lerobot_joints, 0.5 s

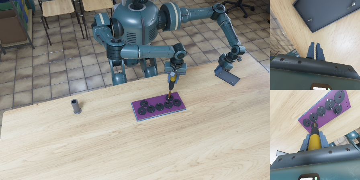R joints 105 -1 -98 82 -73 84 -75, 417 87 206, 0 1 -100, -42 -91 0, 30. L joints 34 91 -54 93 105 -81 -109, 314 490 60, -18 -26 -95, 94 -32 -9, 7. Torso joints 345. Base. Camera 1074 -352 1031, -61 20 -77, 31 95 1
{"right_j1.pos": 105.3, "right_j2.pos": -0.5, "right_j3.pos": -98.3, "right_j4.pos": 81.8, "right_j5.pos": -73.1, "right_j6.pos": 84.0, "right_j7.pos": -74.9, "right_grip.pos": 27, "left_j1.pos": 34.5, "left_j2.pos": 90.8, "left_j3.pos": -53.8, "left_j4.pos": 93.4, "left_j5.pos": 105.4, "left_j6.pos": -80.8, "left_j7.pos": -108.7, "left_grip.pos": 6, "t1.pos": 344.9, "forward.pos": 0.0, "left.pos": 0.0, "turn_left.pos": 0.0}

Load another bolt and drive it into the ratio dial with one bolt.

{"right_j1.pos": 105.4, "right_j2.pos": -0.5, "right_j3.pos": -98.2, "right_j4.pos": 81.9, "right_j5.pos": -73.1, "right_j6.pos": 84.0, "right_j7.pos": -74.9, "right_grip.pos": 0, "left_j1.pos": 32.7, "left_j2.pos": 90.2, "left_j3.pos": -54.1, "left_j4.pos": 88.5, "left_j5.pos": 99.5, "left_j6.pos": -83.5, "left_j7.pos": -149.8, "left_grip.pos": 8, "t1.pos": 345.0, "forward.pos": 0.1, "left.pos": 0.0, "turn_left.pos": 0.0}
